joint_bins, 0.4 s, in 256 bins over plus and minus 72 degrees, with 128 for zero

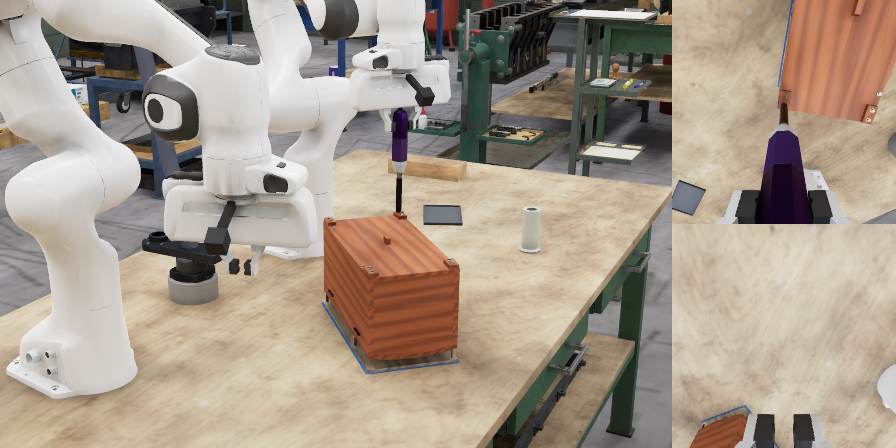R joints 4 -26 -18 149 -9 56 66, 440 -460 299, 0 0 -100, -96 -29 0, 11. L joints 28 -37 1 150 1 65 -188, 369 186 355, 1 -2 -100, -60 -80 0, 29. Camera 1131 -1455 757, -46 83 -32, 88 48 -1

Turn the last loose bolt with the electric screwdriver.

128 128 128 128 128 128 128 36 128 129 128 129 128 127 128 56
